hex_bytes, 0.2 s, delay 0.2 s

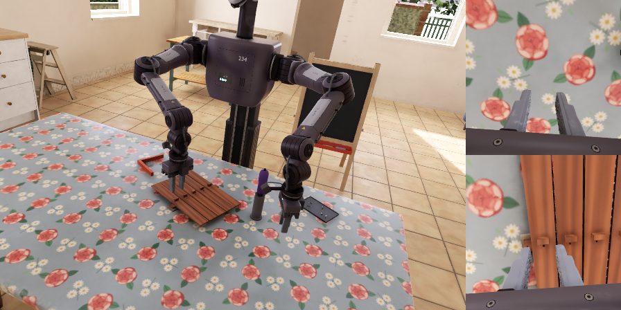R -132 702 1025, 0 100 0, 70 0 72, 31. L 250 681 836, 0 100 0, -2 0 100, 31. Base. Camera 781, 5 46 88, 99 -12 0

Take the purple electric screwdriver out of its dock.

7FB8077FC800800800B8B7F8802800800800800B8B7549877FF
